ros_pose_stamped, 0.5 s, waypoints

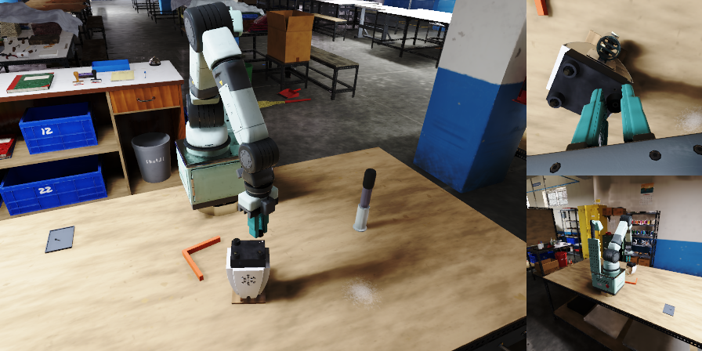R 434 -10 196, 0 0 -100, -34 94 0, 20. Camera 1102 -277 797, -79 33 -52, 38 93 1
pose: {position: {x: 0.4336, y: -0.0099, z: 0.1964}, orientation: {x: 0.171, y: -0.985, z: 0.000, w: 0.001}}
gripper: {position: 0.0200}

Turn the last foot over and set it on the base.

pose: {position: {x: 0.4333, y: -0.0106, z: 0.1760}, orientation: {x: 0.171, y: -0.985, z: 0.000, w: 0.001}}
gripper: {position: 0.0187}
